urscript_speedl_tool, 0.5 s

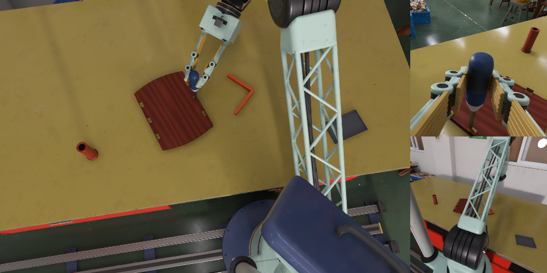R -42 1040 542, -45 49 -74, -85 0 52, 35. Base. Camera 1235, -1 95 30, 100 1 0

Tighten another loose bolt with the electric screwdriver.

speedl(in_tool([-0.002, -0.001, 0.002, 0.00, 0.00, 0.00]), a=5)
rq_move(218)
set_base([0.000, 0.000, 0.000])
